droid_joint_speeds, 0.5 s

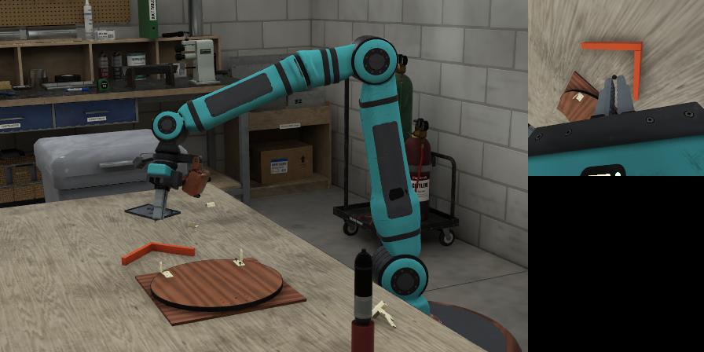R joints 18 3 108 24 61 -169, 699 -123 102, 27 29 -92, -58 -72 -39, 6. Camera 1220 1724 644, -39 -89 -23, -91 41 -2

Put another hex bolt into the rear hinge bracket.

[-0.50, -0.04, 0.02, -0.54, -0.24, 0.16, 0.97]
